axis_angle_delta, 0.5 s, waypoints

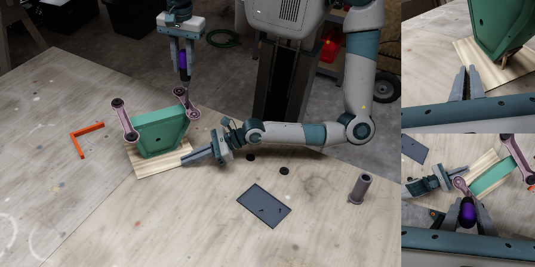R 510 -126 343, 1 4 -100, 16 -99 -4, 32. L 583 -81 22, 56 -69 -46, -78 -63 0, 8. Base. Camera 1266 411 976, -61 -38 -70, -54 84 0

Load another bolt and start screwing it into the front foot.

right position: 0.1 1.3 0.0; rotation: -0.97 0.26 -0.01 2.5; gripper: 2.3
left position: -0.4 0.5 -3.1; rotation: 0.81 0.58 -0.10 4.8; gripper: 0.9
base: 0.0 0.0 0.0
